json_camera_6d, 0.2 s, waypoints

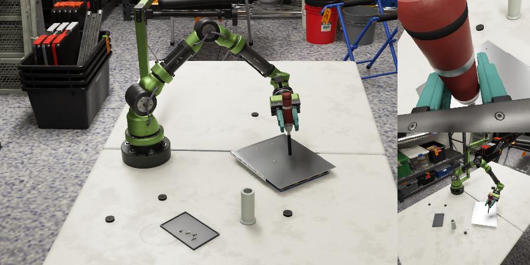R 289 -19 1873, 5 75 -66, -99 10 5, 34. Camera 1019, -4 -88 -47
{"arm": {"position": [0.289, -0.019, 1.873], "rotation": [-0.103, -0.654, -0.750, -0.994, 0.103, 0.048], "gripper": 0.034}}

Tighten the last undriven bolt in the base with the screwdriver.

{"arm": {"position": [0.298, -0.014, 1.864], "rotation": [-0.033, -0.585, -0.810, -0.999, 0.040, 0.011], "gripper": 0.000}}
